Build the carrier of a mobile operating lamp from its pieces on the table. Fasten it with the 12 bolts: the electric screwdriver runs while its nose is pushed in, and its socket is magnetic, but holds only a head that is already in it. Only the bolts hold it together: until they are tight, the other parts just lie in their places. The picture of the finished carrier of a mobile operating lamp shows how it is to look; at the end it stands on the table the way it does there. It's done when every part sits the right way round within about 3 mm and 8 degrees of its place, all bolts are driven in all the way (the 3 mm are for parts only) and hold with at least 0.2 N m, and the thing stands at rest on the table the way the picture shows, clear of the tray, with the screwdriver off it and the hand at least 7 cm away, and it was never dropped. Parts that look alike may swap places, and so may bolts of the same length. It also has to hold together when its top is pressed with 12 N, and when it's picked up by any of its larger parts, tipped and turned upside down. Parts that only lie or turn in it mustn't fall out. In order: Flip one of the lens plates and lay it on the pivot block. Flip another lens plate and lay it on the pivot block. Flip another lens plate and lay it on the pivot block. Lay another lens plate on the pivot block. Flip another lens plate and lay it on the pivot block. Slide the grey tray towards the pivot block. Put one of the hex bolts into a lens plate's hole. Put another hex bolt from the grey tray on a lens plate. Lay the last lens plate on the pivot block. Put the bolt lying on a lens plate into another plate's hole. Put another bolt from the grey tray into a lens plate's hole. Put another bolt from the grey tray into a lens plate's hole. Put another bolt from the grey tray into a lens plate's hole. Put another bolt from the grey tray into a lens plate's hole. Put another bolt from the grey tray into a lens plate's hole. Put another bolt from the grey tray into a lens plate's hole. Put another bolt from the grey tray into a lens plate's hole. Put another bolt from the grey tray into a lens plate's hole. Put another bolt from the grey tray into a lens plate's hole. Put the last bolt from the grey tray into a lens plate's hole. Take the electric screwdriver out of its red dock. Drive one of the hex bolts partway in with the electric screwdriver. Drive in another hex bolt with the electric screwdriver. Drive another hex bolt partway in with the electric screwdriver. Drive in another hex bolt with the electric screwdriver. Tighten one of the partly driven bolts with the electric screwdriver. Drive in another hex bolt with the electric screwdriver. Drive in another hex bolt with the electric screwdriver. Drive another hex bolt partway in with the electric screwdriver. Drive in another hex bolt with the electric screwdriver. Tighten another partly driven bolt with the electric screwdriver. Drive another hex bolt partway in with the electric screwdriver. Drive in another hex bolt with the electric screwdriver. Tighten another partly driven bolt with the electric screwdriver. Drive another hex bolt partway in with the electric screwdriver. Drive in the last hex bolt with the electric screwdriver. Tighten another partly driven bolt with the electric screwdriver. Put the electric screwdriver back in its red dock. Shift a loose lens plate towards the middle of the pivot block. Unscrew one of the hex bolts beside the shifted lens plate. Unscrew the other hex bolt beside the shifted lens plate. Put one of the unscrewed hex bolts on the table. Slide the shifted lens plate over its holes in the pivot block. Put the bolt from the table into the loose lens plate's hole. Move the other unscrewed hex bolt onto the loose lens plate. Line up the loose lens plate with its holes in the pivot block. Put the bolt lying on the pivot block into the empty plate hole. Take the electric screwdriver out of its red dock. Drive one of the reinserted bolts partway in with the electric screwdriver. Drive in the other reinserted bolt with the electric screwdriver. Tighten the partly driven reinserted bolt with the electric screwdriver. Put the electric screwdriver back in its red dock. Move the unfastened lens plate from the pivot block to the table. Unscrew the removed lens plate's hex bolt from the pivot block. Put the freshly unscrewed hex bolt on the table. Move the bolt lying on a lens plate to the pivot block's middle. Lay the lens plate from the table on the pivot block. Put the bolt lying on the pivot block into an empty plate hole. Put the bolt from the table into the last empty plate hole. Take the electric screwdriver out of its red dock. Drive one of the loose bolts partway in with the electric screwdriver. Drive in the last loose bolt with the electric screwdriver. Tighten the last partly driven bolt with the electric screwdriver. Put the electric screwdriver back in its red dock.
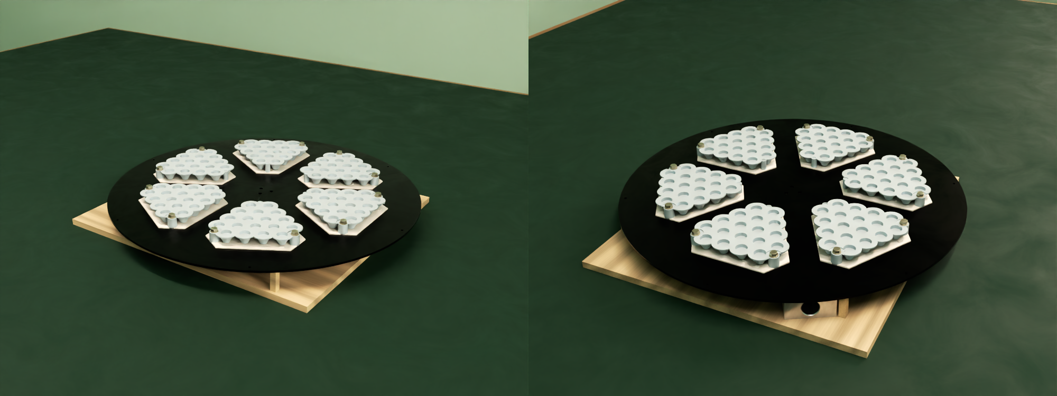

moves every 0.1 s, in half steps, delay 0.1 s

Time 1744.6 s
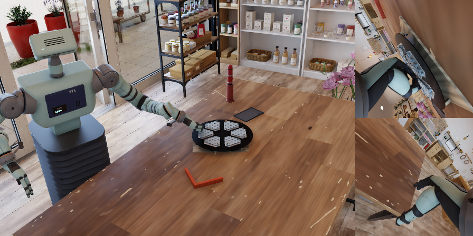C529 R339717522502600499570498429081t513489603i518587605m503589605e250683556 L516741654571547552449484585000t515466590i516455591m506464557e435729714

hold
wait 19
L499498501503502503500
L499498501506504503500
L499498501510506502500
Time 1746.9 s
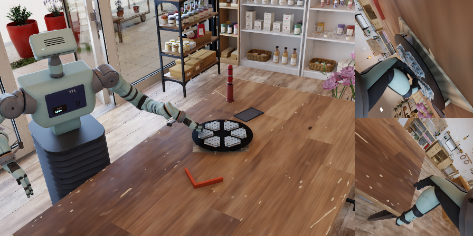C529 R339717522502600499570498429081t513489603i518587605m503589605e250683556 L516741654571547552451481585000t515466590i516455591m506464557e435728714

L497500500511506503500
L497500500510506504500
L499498501506504503500
hold
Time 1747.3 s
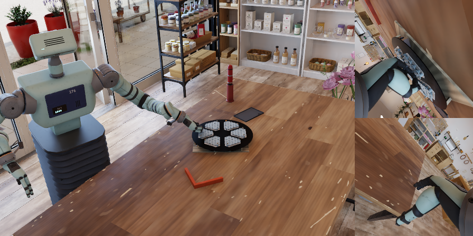C529 R339717522502600499570498429081t513489603i518587605m503589605e250683556 L516742654573545552455474585000t515466590i516455591m506464557e437727715

hold
L499496501500500500500
Li500501500
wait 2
Lt501498498i500502499
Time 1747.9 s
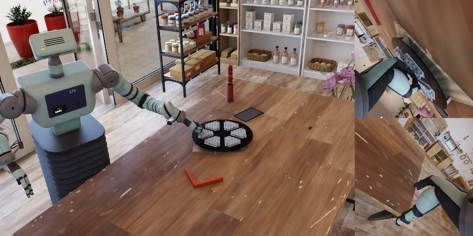C529 R339717522502600499570498429081t513489603i518587605m503589605e250683556 L516742654573545552455474585000t515466590i516455591m506464557e437727715

hold
hold
hold
hold
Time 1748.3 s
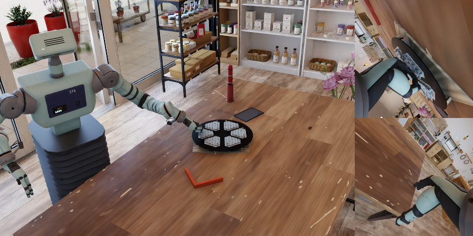C529 R339717522502600499570498429081t513489603i518587605m503589605e250683556 L516742654573545552455474585000t515466590i516455591m506464557e437727715

hold
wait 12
Lt500498499
hold
hold
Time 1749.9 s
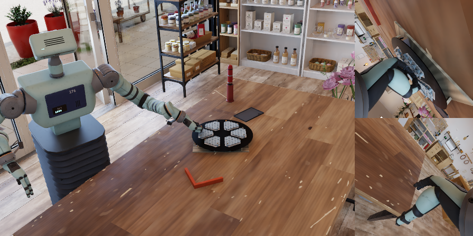C529 R339717522502600499570498429081t513489603i518587605m503589605e250683556 L516742654573545552455474585000t515466590i516455591m506464557e437727715

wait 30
L501498501
hold
hold
L499500501
